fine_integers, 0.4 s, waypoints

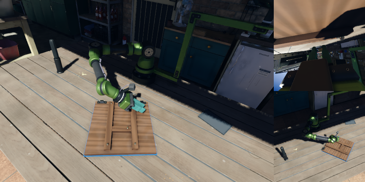R 308 177 54, -53 62 -58, -76 -65 0, 20. Camera 792 431 593, -67 -40 -62, -57 82 8
30799,17688,5375,-22638,10436,11719,1998

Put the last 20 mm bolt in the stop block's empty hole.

30553,17590,4556,-22570,10525,11684,1198
